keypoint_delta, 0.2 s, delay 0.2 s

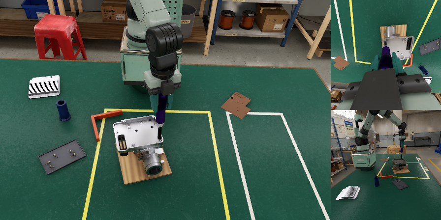R 16 581 618, 1 100 -1, -92 0 -39, 34. Camera 869, 3 70 72, 100 -5 0

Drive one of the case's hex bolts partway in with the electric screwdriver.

R500507500492499497506499503
